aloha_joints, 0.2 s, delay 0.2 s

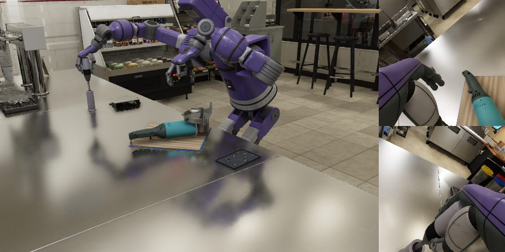R joints -18 122 51 74 86 -58 39, 642 -458 220, 4 -1 -100, 92 -40 4, 30, tips 17 24 124, 24 68 126, 7 69 124, -10 44 56. L joints 116 61 -49 118 76 -94 40, 508 229 260, 0 -1 -100, -98 18 0, 80, tips 15 1 124, 24 -94 126, 7 -95 125, -10 -40 66. Torso joints 299. Base. Camera 1288 1360 572, -55 -76 -34, -81 59 -2
[2.020, 1.072, -0.851, 2.061, 1.326, -1.643, 0.701, 0.84, 0.015, 0.001, 0.124, 0.024, -0.094, 0.126, 0.007, -0.095, 0.125, -0.010, -0.040, 0.066, -0.314, 2.124, 0.893, 1.285, 1.505, -1.007, 0.684, 0.31, 0.017, 0.024, 0.124, 0.024, 0.068, 0.126, 0.007, 0.069, 0.124, -0.010, 0.044, 0.056, 0.299, 0.000, 0.000, 0.000]

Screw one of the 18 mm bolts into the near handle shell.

[2.019, 1.074, -0.850, 2.063, 1.326, -1.642, 0.702, 0.84, 0.015, 0.001, 0.124, 0.024, -0.095, 0.126, 0.007, -0.096, 0.125, -0.010, -0.040, 0.065, -0.152, 2.129, 0.901, 1.410, 1.507, -1.162, 0.761, 0.15, 0.019, 0.053, 0.114, 0.022, 0.050, 0.120, 0.006, 0.057, 0.119, -0.010, 0.044, 0.055, 0.299, 0.000, 0.000, 0.000]
